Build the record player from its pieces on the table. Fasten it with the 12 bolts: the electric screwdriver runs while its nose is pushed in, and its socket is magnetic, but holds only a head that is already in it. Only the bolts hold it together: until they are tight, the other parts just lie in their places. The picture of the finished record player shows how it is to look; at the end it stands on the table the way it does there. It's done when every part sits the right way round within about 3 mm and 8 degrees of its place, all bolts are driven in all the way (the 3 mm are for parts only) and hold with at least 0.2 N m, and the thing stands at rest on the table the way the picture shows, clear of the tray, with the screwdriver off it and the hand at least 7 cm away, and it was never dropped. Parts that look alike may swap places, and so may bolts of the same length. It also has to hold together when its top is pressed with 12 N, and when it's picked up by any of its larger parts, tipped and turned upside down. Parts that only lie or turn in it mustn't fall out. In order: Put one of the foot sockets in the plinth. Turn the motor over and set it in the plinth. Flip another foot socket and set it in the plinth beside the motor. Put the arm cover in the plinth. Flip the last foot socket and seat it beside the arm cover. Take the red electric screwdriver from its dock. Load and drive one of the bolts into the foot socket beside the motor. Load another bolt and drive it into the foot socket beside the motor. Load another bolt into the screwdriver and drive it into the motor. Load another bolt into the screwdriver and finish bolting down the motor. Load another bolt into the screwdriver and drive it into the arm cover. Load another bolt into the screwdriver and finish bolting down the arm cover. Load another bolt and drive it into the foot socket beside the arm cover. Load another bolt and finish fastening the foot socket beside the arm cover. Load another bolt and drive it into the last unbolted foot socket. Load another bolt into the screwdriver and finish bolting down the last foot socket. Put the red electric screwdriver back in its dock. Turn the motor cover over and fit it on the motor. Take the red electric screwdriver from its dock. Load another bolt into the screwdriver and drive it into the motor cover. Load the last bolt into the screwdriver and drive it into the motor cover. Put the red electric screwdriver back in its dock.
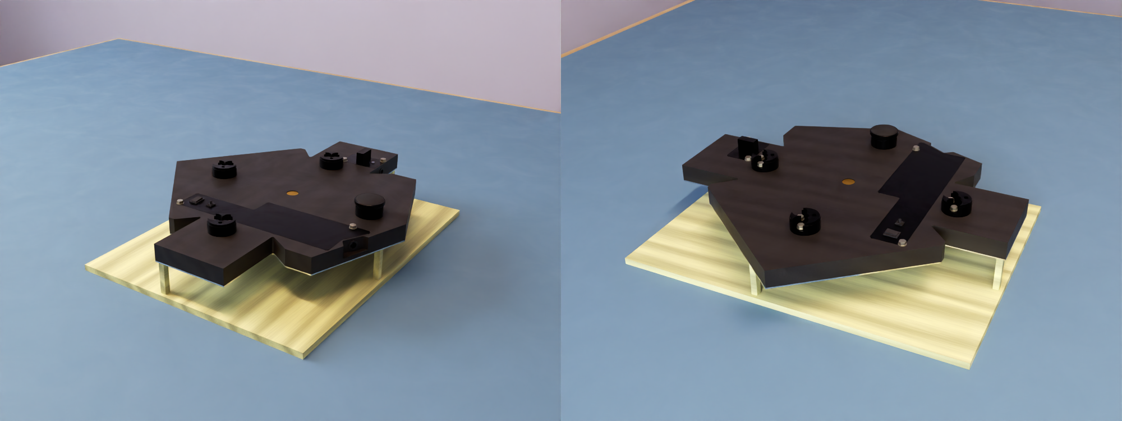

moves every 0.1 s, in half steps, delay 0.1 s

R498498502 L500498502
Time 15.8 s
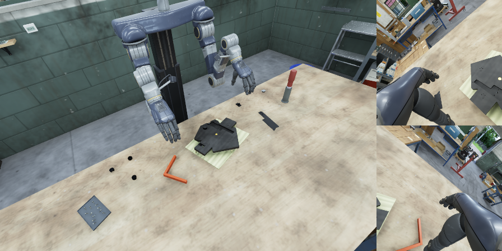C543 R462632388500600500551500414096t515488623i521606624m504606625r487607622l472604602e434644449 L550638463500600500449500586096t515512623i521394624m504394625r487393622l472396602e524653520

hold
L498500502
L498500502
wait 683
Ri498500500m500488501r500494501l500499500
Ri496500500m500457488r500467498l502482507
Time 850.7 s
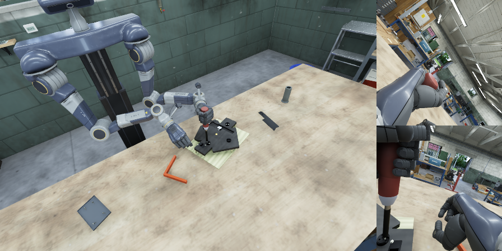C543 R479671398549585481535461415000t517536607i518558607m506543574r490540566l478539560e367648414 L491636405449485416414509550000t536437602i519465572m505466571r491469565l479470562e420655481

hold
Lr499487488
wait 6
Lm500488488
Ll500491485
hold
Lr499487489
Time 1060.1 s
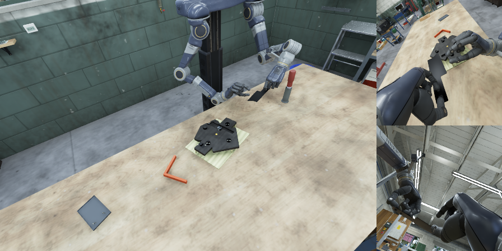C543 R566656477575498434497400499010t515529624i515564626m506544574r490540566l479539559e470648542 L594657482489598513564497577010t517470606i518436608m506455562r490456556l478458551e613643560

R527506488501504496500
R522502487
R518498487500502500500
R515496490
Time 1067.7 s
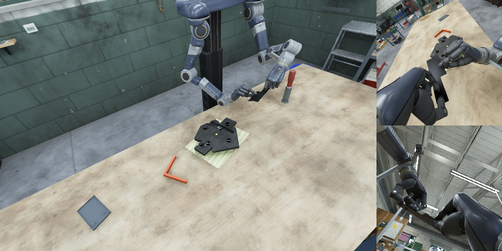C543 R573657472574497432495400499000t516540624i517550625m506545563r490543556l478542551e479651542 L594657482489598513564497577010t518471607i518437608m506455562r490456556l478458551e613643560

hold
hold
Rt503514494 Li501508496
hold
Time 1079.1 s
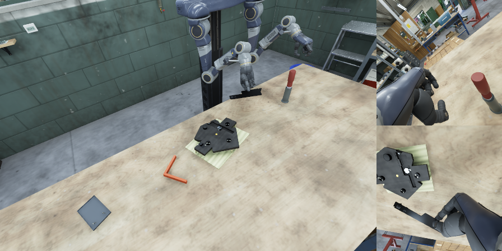C543 R563647463498530405509595529000t516540624i517551625m506545563r490543556l478542551e519653536 L659638531513597479450525583017t517476607i517431608m506457574r490460566l479461560e601655590

R570570484525556488500
R572568483526558484500t504514495
R570568480524556484500
R566570478522550485500
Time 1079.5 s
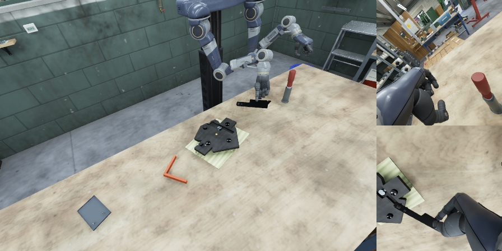C543 R578663460462548421532587537000t516541624i517551625m506545563r490543556l478542551e539646531 L659638531513597478450525583017t517476607i517431608m506457574r490460566l479461560e601655590

R559574477518540485500
R552578480512530488500
R542580484509518493500
R532576485
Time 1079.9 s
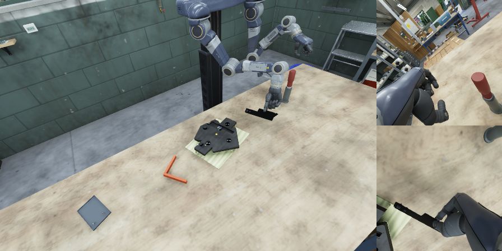C543 R590680456448558437546581537000t516541624i517551625m506545563r490543556l478542551e549637524 L659638531513597478450525583017t517476607i517431608m506457574r490460566l479461560e601655590

R523560489
R516542496
R508522499499500496500
R500508500t503513495
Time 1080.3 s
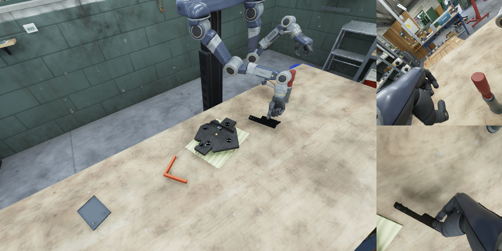C543 R594690454448559438547580537000t516541624i517551625m506545563r490543556l478542551e551635521 L659638531513597478450525583017t517476607i517431608m506457574r490460566l479461560e601655590

hold
hold
hold
hold
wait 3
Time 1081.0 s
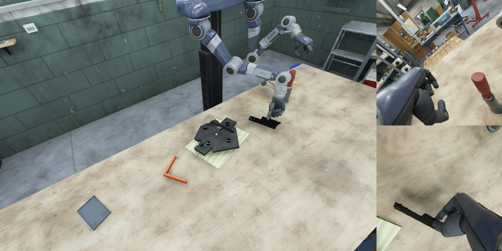C543 R594690454449559438548580537000t516541624i517551625m506545563r490543556l478542551e551635521 L659638531513597478450525583017t517476607i517431608m506457574r490460566l479461560e601655590

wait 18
R498500502
R500506502500500502500t503513495
R500516502499498506500
R500530502499498508500
R500540502499500510500
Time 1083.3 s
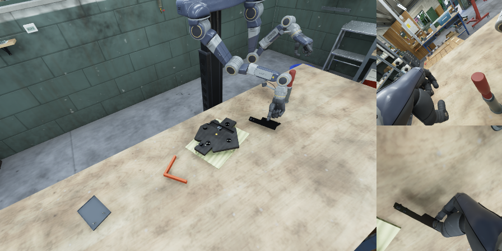C543 R594694454447557437544582537000t516541624i517551625m506545563r490543556l478542551e552633520 L659638531513597478450525583017t517476607i517431608m506457574r490460566l479461560e601655590

R500536502499500508500
R501524504499498504500
R499514504500498502500
R496508503
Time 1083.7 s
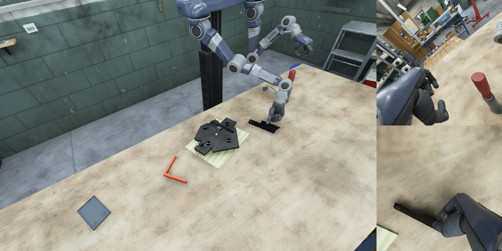C543 R595701455444554437540584537000t516541624i517551625m506545563r490543556l478542551e554629516 L659638531513597478450525583017t517476607i517431608m506457574r490460566l479461560e601655590

hold
hold
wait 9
Rt502513495
hold
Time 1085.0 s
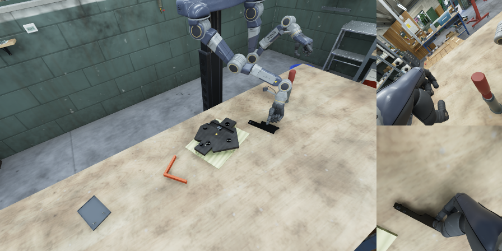C543 R594701455445554437540584537000t516541624i517551625m506545563r490543556l478542551e554629516 L659638531513597478450525583017t517476607i517431608m506457574r490460566l479461560e601655590

hold
Rt503513495
hold
Rt501507498i501493498
Rt499500500i500499500
Rt500498500i500501500
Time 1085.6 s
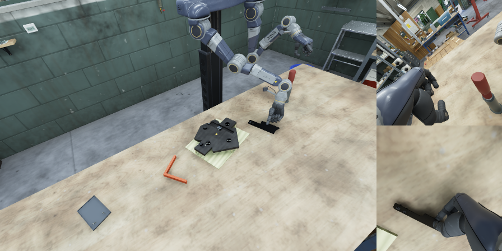C543 R594701455445554437540584537000t515540624i517551626m506545563r490543556l478542551e554629516 L659638531513597478450525583017t517476607i517431608m506457574r490460566l479461560e601655590

Rt501497500i500503500
Rt501497500i500504500
Rt500493500i498511500m500500502r500499502l500499501
Rt500494500i499508500m500501504r500497503l500498505
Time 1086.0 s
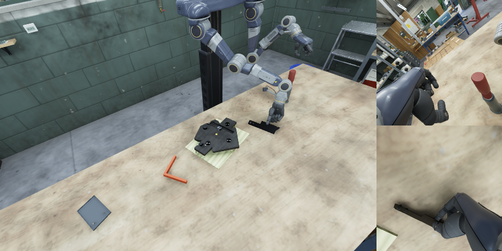C543 R594701455445554437540584537000t515537624i517554626m506545563r490543556l478542551e554629516 L659638531513597478450525583017t517476607i517431608m506457574r490460566l479461560e601655590

Rt500497500m500500505r500498506l500499504
Rm500499508r500499504l501498504
Rr500500503l501499504
R498498502m500499504r500500502l501499504
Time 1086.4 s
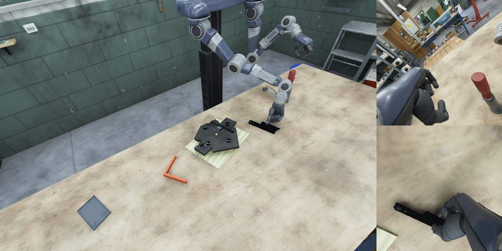C543 R594701455445554437540584537005t515533624i516562626m506544570r490540561l478539555e554629516 L659638531513597478450525583017t517476607i517431608m506457574r490460566l479461560e601655590

R501496504m500500502r500500502l500500504
R503494506m500500502r500500502l500500502
R503494506r500500502
R503498508r500500502
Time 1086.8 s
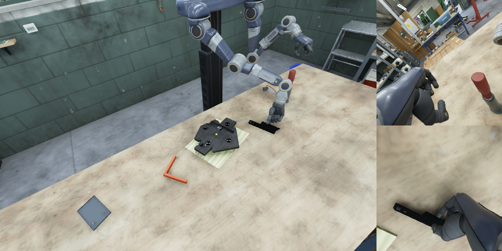C543 R595700456445554437540584537005t515533624i516562626m506544574r490540564l479539559e555629516 L659638531513597478450525583017t517476607i517431608m506457574r490460566l479461560e601655590

R503502510r500500502
R506502511
R506502513
R506502515
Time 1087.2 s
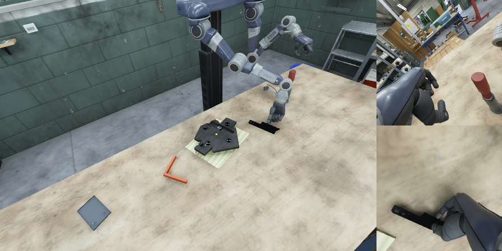C543 R597701457445554437540584537005t515533624i516562626m506544574r490540566l479539559e556628517 L659638531513597478450525583017t517476607i517431608m506457574r490460566l479461560e601655590

R508502515
R511500517
R515500518
R512500514
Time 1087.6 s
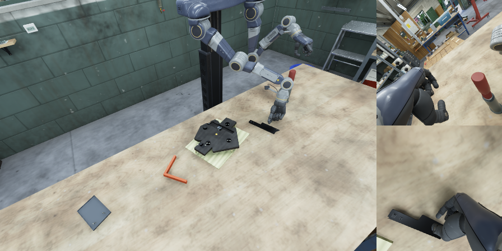C543 R600702461445554437540584537005t515533624i516562626m506544574r490540566l479539559e558625517 L659638531513597478450525583017t517476607i517431608m506457574r490460566l479461560e601655590

hold
hold
hold
hold
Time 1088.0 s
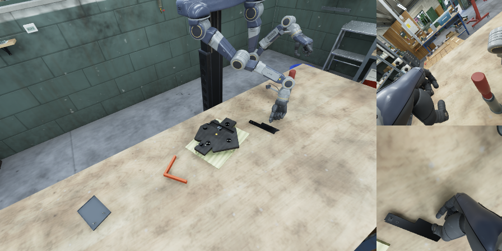C543 R601702462445554437540584537005t515533624i516561625m506544574r490540566l479539559e559624516 L659638531513597478450525583017t517476607i517431608m506457574r490460566l479461560e601655590

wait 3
R496496503
R499494504
R501486508
R504474512
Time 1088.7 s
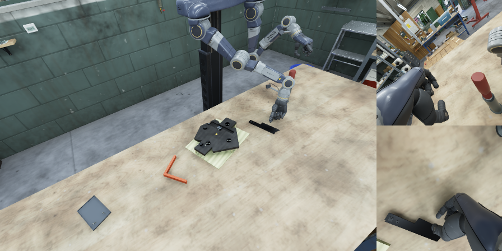C543 R602700463445554437540584537005t515533624i516561625m506544574r490540566l479539559e559625518 L659638531513597478450525583017t517476607i517431608m506457574r490460566l479461560e601655590

R506462511
R507448507
R505442505e507502517
R503442504
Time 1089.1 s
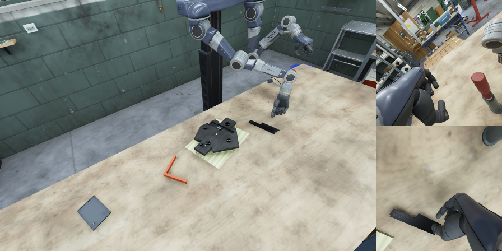C543 R604690464445554437540584537005t515533624i516561625m506544574r490540566l479539559e559627522 L659638531513597478450525583017t517476607i517431608m506457574r490460566l479461560e601655590

R498452502
R496464503
R496480503
hold
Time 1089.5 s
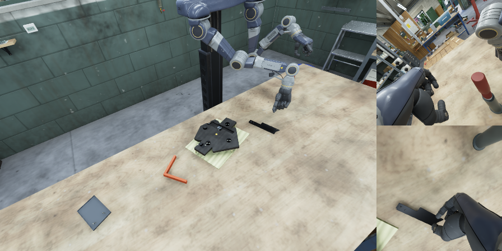C543 R604682465445554437540584537005t515533624i516561625m506544574r490540566l479539559e559628524 L659638531513597478450525583017t517476607i517431608m506457574r490460566l479461560e602655590

hold
R498498500
hold
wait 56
R494490501499504496500
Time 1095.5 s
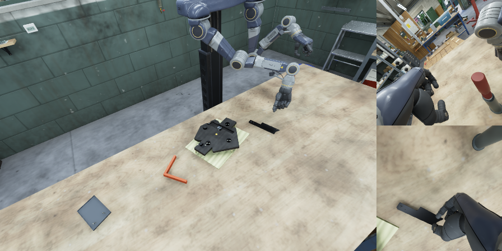C543 R604682465445554437540584537005t515533624i516561625m506544574r490540566l479539559e559627523 L659638531513597478450525583017t517476607i517431608m506457574r490460566l479461560e602655590

R492478499501508492500
R488460500502514484500
R480440499500522474500
R475418498501528467500
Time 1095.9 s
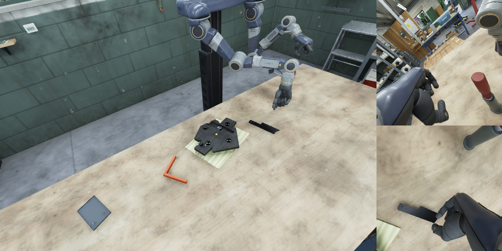C543 R602674465446562443554578532005t515533624i516561625m506544574r490540566l479539559e556631526 L659638531513597478450525583017t517476607i517431608m506457574r490460566l479461560e602655590

R473404496502534461500
R473396494504538457500e504498512
R469392494504538457500
R461402496502538459500
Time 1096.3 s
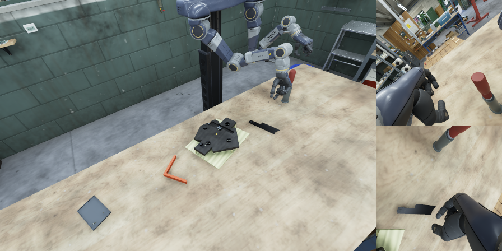C543 R596652464455579458582555515005t515533624i516561625m506544574r490540566l479539559e556632529 L659638531513597478450525583017t517476607i517431608m506457574r490460566l479461560e601655590

R449418497502538459500
R435440497504538459500
R421460496504538459500e486516512
R406476494502538457500
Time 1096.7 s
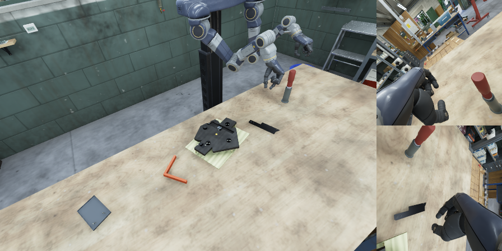C543 R584639464473592471596525490005t515533624i516561625m506544574r490540566l479539559e554635531 L659638531513597478450525583017t517476607i517431608m506457574r490460566l479461560e601655590

R392488496502536457500
R386498495502536459500e466530513
R386502495504536459500
R396502495503534463500
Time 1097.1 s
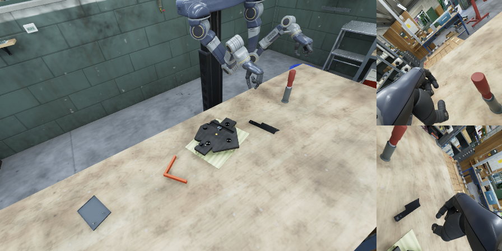C543 R561638463497597477593494464005t515533624i516561625m506544574r490540566l479539559e546641534 L659638531513597478450525583017t517476607i517431608m506457574r490460566l479461560e601655590

R412500495503530467500
R435498495502524473500e492504499
R457498498502516484500
R478498499501508492500
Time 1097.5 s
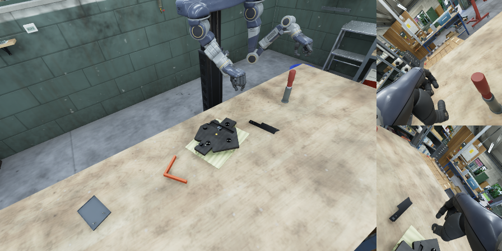C543 R547638462513596477582477448005t515533624i516561625m506544574r490540566l479539559e543643534 L659638531513597478450525583017t517476607i517431608m506457574r490460566l479461560e601655590

R490498499
hold
hold
hold
hold
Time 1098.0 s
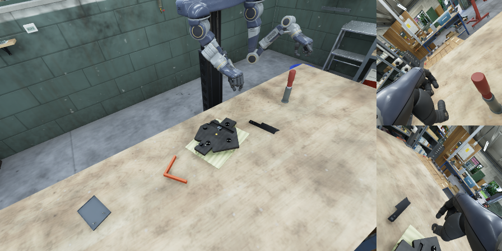C543 R546638461514596477581476447005t515533624i516561625m506544574r490540566l479539559e543643534 L659638531513597479450525583017t517476607i517431608m506457574r490460566l479461560e601655590

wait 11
Re470518500
Re445532498
Re439530497
Re443526496
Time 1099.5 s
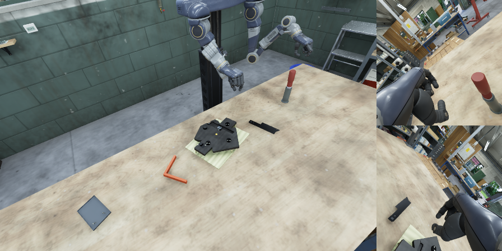C543 R546638461513596477581476447005t515533624i516561625m506544574r490540566l479539559e534648533 L659638531513597478450525583017t517476607i517431608m506457574r490460566l479461560e601655590

Re447520496
Re453516497
Re459512498
hold
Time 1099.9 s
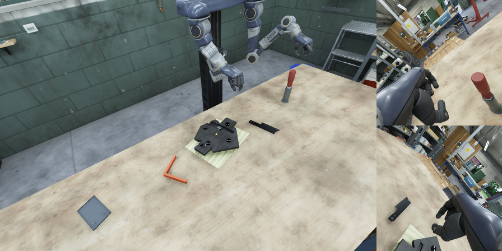C543 R546638461514596477581476447005t515533624i516561625m506544574r490540566l479539559e523652532 L659638531513597478450525583017t517476607i517431608m506457574r490460566l479461560e601655590

hold
hold
hold
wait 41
L492498497
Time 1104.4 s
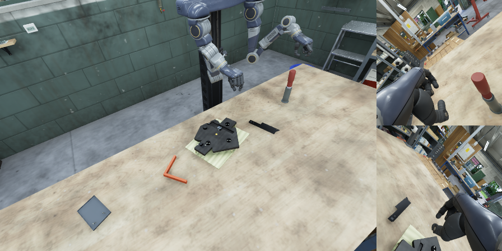C543 R545638461514596477581476447005t515533624i516561625m506544574r490540566l479539559e523652532 L659638531513597479450525583017t517476607i517431608m506457574r490460566l479461560e601655590

L482500490
L469500480
L457500472
L451500467498500500500
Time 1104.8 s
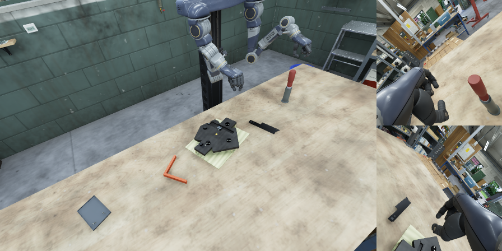C543 R546638461514596477581476447005t515533624i516561625m506544574r490540566l479539559e523652532 L654638527513597479450525583017t517476607i517431608m506457574r490460566l479461560e599655591

L449502469
L458500478
L474498488
L487500496
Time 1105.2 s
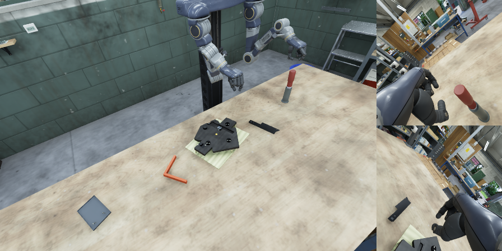C543 R545638461514596477581476447005t515533624i516561625m506544574r490540566l479539559e523652532 L645638521513597478450526583017t517476607i517431608m506457574r490460566l479461560e597655593

hold
hold
hold
hold
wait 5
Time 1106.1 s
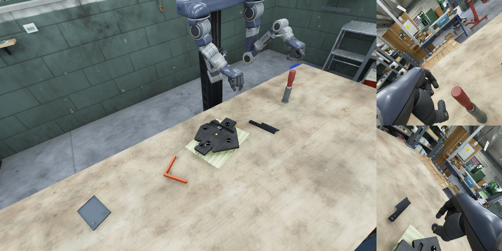C543 R545638461514596477581476447005t515533624i516561625m506544574r490540566l479539559e523652532 L644638520513597478450526583017t517476607i517431608m506457574r490460566l479461560e597655593

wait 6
Rt500499500i500501500
Rt500492502i499510502
Rt499477502i498526502
Rt500467501i499537499
Rt500466498i500532497
Rt500474496i501521496
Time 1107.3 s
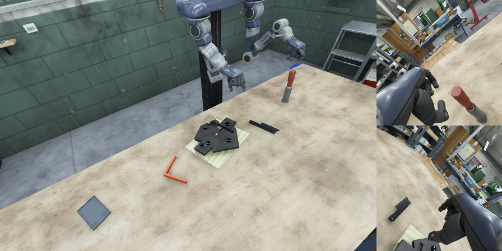C543 R545638461514596477581476447053t515502626i514596626m506544574r490540566l479539559e523652532 L644638520513597478450526583017t517476607i517431608m506457574r490460566l479461560e597655593

hold
hold
hold
hold
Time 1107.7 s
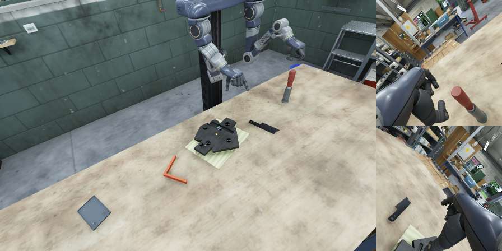C543 R545638461514596477581476447072t515488623i515605624m506544574r490540566l479539559e523652532 L644638520513597478450526583017t517476607i517431608m506457574r490460566l479461560e597655593

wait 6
Rt500506502i500498501
R503506504500496500500t501516502i500490502
R508514503500490502500t501517499i500489502
R516528500501480506500i500487500
R522544499501470508500t500507492i500489493
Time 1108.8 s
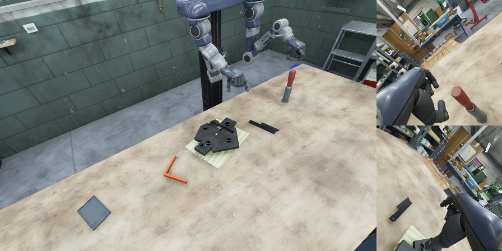C543 R547640461514597478584477451051t515504624i515595626m506544574r490540566l479539559e522652533 L644638521513597478450526583017t517476607i517431608m506457574r490460566l479461560e597655593

R531556502501462510500t500510486i500490489
R539564502502456512500t500510485i501489483
R543568502502454512500t501511489i501490488
R543570504502454512500t500505495i500494493
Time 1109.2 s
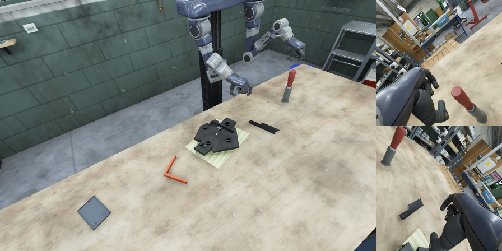C543 R555653461511598483597485479032t516515610i516579612m506544574r490540566l479539559e522652532 L644638520513597478450526583017t517476607i517431608m506457574r490460566l479461560e597655593

R541570502502452512500i500497498
R540570500504450514500
R540574498504448514500t500503499i500496499m500500499r500500499l500500499
R540580500502444514500t501506499i501494498m500500497r500500497l501500497
